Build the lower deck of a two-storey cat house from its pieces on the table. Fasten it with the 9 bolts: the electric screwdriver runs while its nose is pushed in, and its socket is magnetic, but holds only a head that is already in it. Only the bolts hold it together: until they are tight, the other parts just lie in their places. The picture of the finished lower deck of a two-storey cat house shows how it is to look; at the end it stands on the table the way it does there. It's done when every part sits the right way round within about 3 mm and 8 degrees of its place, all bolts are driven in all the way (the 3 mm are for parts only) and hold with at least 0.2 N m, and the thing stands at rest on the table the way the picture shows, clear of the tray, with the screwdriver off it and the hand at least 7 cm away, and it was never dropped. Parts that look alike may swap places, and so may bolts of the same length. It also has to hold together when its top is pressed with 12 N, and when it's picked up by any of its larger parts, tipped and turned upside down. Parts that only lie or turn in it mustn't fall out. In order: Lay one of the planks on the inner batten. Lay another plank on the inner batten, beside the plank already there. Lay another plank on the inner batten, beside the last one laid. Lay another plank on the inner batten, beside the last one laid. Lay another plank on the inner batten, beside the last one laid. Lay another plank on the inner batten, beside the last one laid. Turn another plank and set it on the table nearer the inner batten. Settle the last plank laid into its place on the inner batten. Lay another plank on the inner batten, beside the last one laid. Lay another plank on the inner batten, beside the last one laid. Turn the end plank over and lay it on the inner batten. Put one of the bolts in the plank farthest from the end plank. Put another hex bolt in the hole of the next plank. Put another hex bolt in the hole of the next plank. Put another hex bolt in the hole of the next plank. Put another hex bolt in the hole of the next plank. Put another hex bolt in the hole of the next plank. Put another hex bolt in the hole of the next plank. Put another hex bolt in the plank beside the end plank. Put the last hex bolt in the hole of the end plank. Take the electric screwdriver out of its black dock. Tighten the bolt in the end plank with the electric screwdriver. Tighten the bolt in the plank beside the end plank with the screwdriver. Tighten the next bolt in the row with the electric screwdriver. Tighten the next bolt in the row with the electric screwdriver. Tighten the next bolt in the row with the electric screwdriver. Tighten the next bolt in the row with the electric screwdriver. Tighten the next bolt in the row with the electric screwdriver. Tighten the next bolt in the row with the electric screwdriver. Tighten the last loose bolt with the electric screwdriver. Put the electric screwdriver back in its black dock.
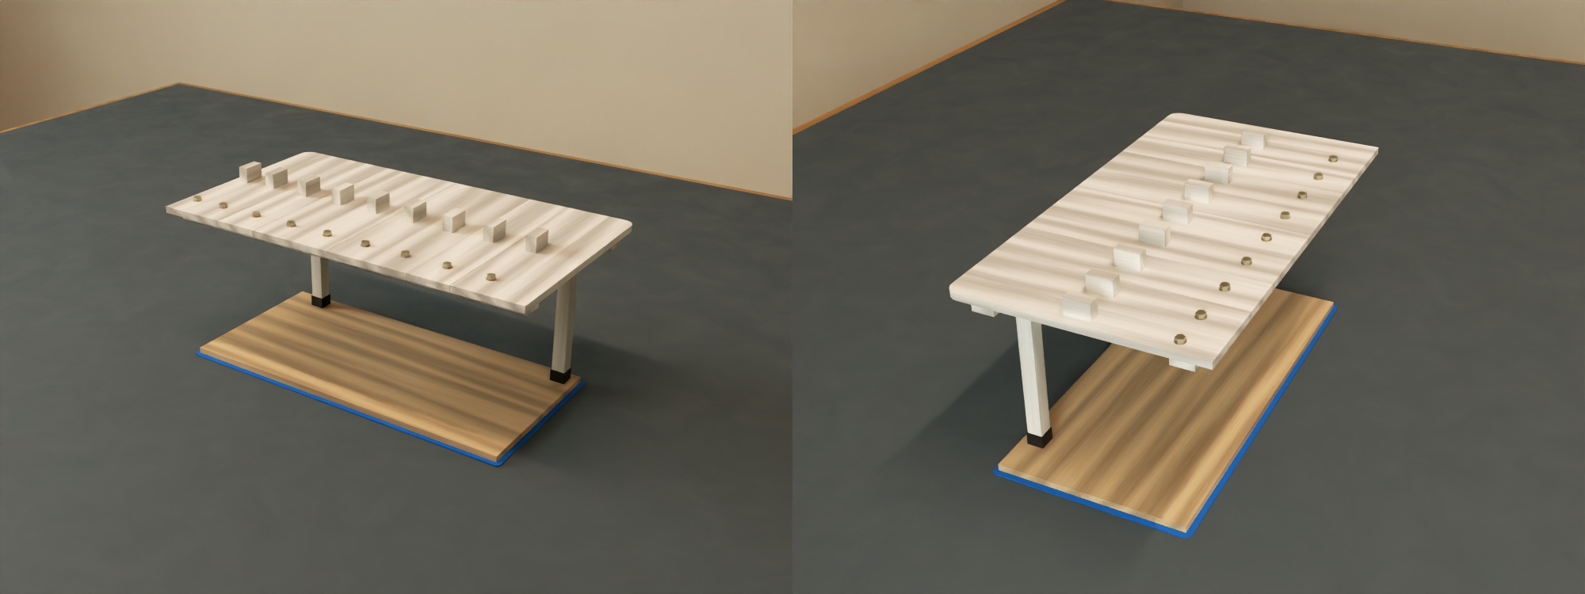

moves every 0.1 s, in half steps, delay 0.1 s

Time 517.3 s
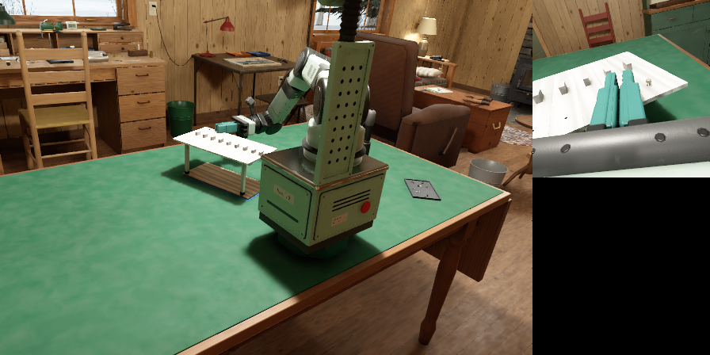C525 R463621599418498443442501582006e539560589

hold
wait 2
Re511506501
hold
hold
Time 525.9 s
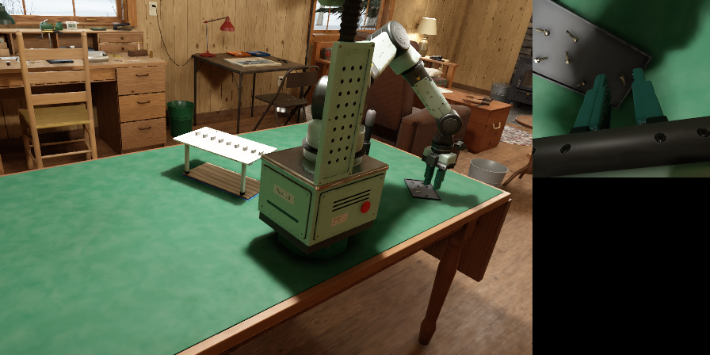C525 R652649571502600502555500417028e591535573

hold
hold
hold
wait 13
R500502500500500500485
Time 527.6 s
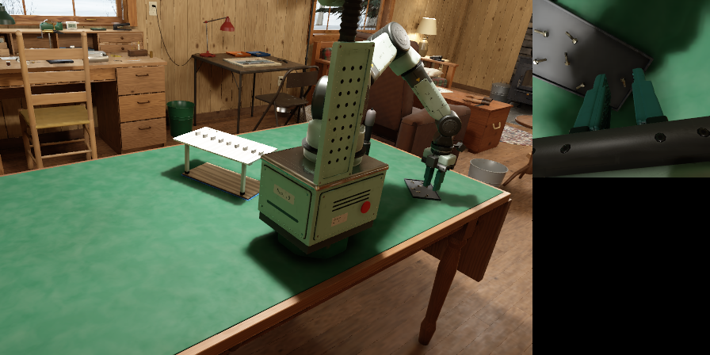C525 R652650571502600502556500417028e591536573

R500510500500498500500
R500520500
R500528500501496498500
R500528500
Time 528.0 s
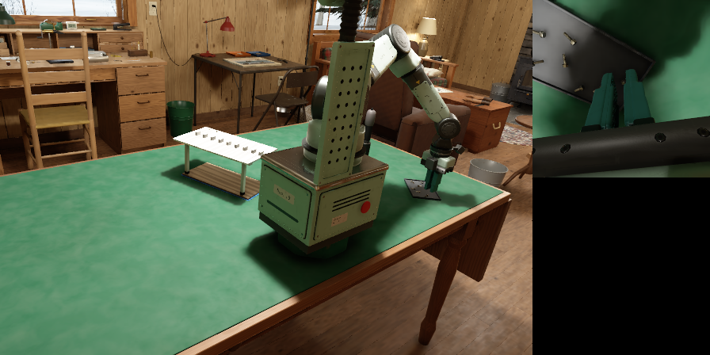C525 R652653571502600502557500418013e592537573

R500524500500498500500
R501514503
R502506501
R500502500
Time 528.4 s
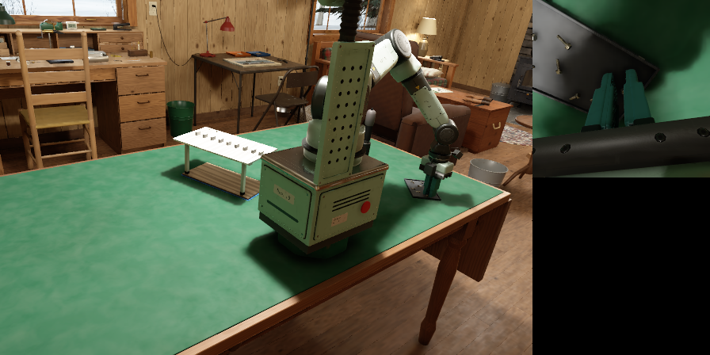C525 R652657571503600502558500418013e593541573

hold
R500500500500500500487
hold
hold
hold
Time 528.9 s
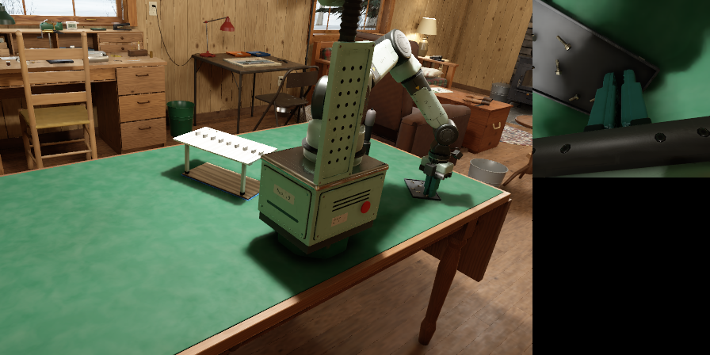C525 R652658571503600502558500418009e594541573

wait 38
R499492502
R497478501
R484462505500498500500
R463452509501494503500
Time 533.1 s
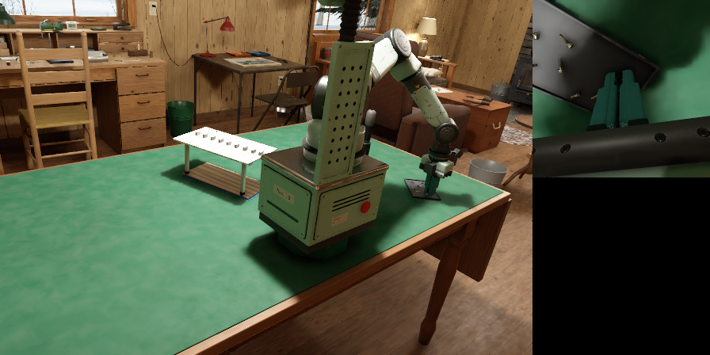C525 R652656571503600502558500418006e593539573

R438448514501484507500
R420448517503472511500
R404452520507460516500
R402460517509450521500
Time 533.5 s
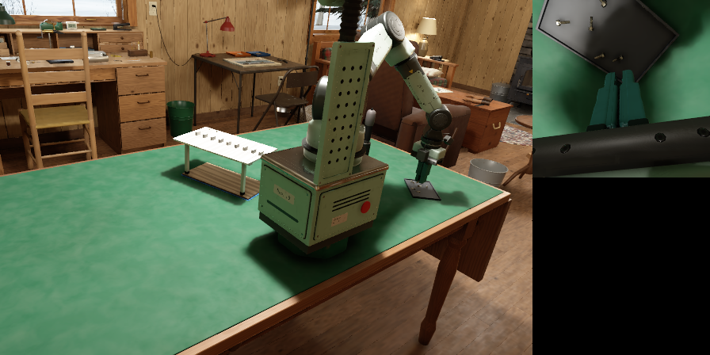C525 R640645574499600504567504426006e585527573

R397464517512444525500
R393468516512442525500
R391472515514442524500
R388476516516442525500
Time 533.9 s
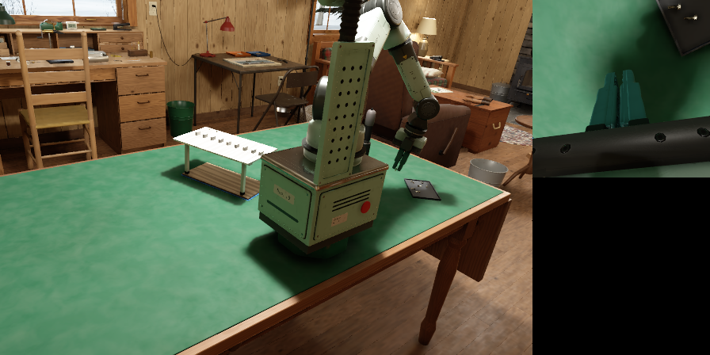C525 R618637578480598507588521458007e579515568

R388478516516442525500
R390478517516444525500
R388478516518444526500
R389478515520446527500
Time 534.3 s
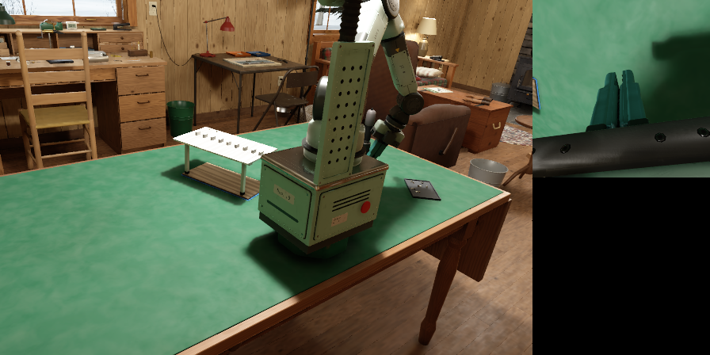C525 R594632581460592506592540501006e576509565

R389480515520448527500
R388482514520448527500
R388480516521448528500
R390478517523450529500
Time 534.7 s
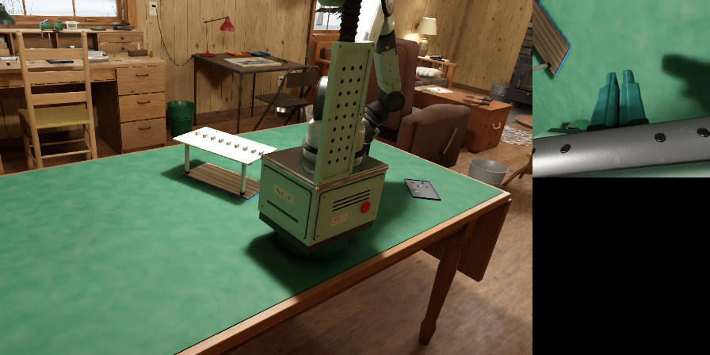C525 R570627584442582499574553542006e572507565

R391476515522450530500
R390474513522452530500
R391472511523454533500
R396470511524456536500
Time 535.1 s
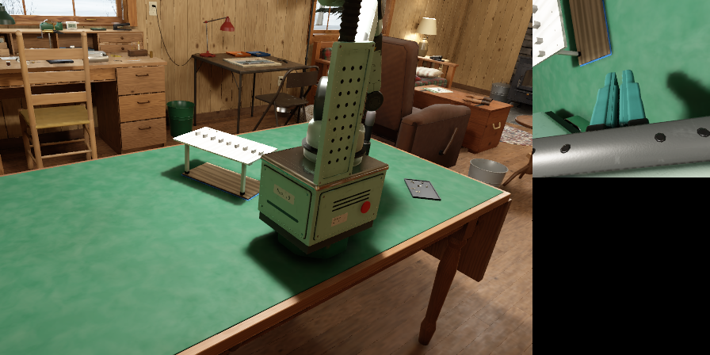C525 R546622587429569487540556573006e568508567

R396470511524458536500
R397470512524460536500
R397470512523462538500
R397470512521464537500
